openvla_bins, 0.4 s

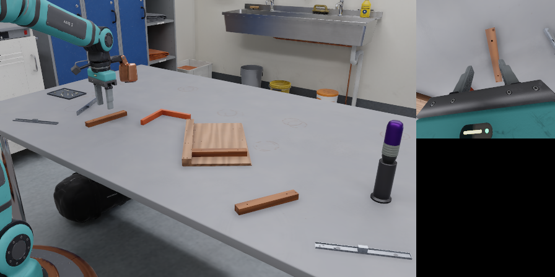R -364 -124 1390, 1 92 40, -71 -28 65, 56. Base. Camera 526, -1 -91 -41

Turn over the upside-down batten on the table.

129 128 130 126 128 129 124 128 128 128
